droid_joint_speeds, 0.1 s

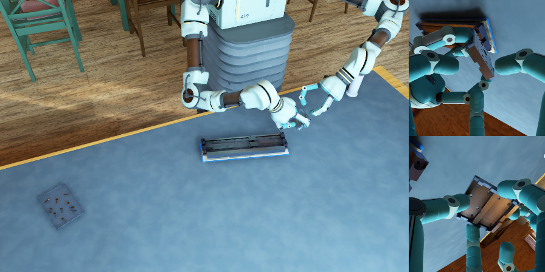R joints 39 17 -33 99 -145 109 104, 490 3 89, 0 68 -73, -1 73 68, 43, tips 0 -17 142, 34 14 146, -32 12 146. L joints 84 40 -99 102 -82 48 125, 490 42 126, 0 -69 -73, 0 73 -69, 43, tips 0 30 132, 26 -15 133, -25 -15 132. Torso joints 335. Base. Camera 1216 -636 986, -63 24 -73, 36 93 0

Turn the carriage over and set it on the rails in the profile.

[0.00, 0.00, 0.00, 0.00, 0.00, 0.00, 0.00, 0.80, 0.000, 0.000, 0.000, 0.000, 0.000, 0.000, 0.000, 0.000, 0.000, -0.11, -0.16, -0.02, -0.09, -0.07, -0.13, 0.04, 0.76, 0.000, -0.026, -0.014, -0.030, 0.020, -0.015, 0.036, 0.020, -0.015, 0.000, 0.000, 0.000, 0.00]
